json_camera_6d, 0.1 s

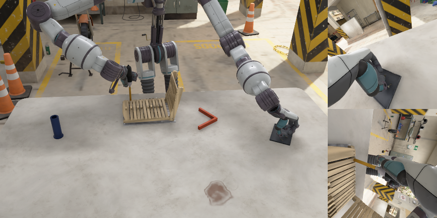R -125 -161 1744, 84 20 50, -42 -36 84, 0, tips 86 117 98, 31 58 100, 6 49 86. L 600 129 1560, 9 87 48, -91 27 -33, 2, tips 24 -42 133, 27 -74 135, 8 -54 93. Base. Camera 966, 0 -84 -54
{"right": {"position": [-0.125, -0.161, 1.744], "rotation": [-0.348, 0.913, 0.215, -0.415, -0.356, 0.837], "gripper": 0.000, "thumb": [0.086, 0.117, 0.098], "index": [0.031, 0.058, 0.100], "middle": [0.006, 0.049, 0.086]}, "left": {"position": [0.600, 0.129, 1.560], "rotation": [0.416, 0.406, -0.814, -0.905, 0.271, -0.327], "gripper": 0.002, "thumb": [0.024, -0.042, 0.133], "index": [0.027, -0.074, 0.135], "middle": [0.008, -0.054, 0.093]}, "base": [0.000, 0.000, 0.000]}

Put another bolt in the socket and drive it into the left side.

{"right": {"position": [-0.125, -0.160, 1.745], "rotation": [-0.344, 0.912, 0.221, -0.413, -0.359, 0.837], "gripper": 0.000, "thumb": [0.083, 0.118, 0.098], "index": [0.031, 0.058, 0.096], "middle": [0.007, 0.051, 0.081]}, "left": {"position": [0.600, 0.134, 1.563], "rotation": [0.415, 0.405, -0.815, -0.906, 0.272, -0.325], "gripper": 0.001, "thumb": [0.024, -0.042, 0.133], "index": [0.026, -0.074, 0.135], "middle": [0.008, -0.054, 0.092]}, "base": [0.000, 0.000, 0.000]}
